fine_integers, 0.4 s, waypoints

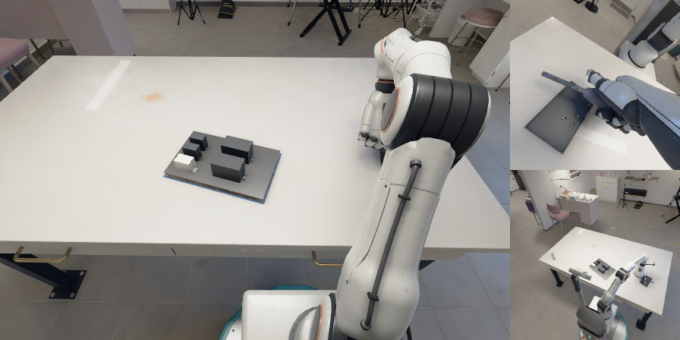R 585 -237 20, 19 -10 -98, -97 13 -21, 0, tips 93 135 113, 30 46 98, 8 46 82, -16 47 78, -41 59 64. Base. Head 0 50. Camera 19 155 592, 64 0 -77, 0 -100 0
58488,-23723,1967,-19957,22990,-3156,0,9273,13537,11261,3044,4580,9791,756,4568,8212,-1620,4658,7823,-4143,5942,6356,0,0,0,4,8742

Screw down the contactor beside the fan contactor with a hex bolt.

61692,-19700,871,-14650,25915,-2136,0,9111,13565,11353,3069,4622,9376,777,4856,8136,-1638,4888,7597,-4137,5946,6364,0,-4,0,10,8747
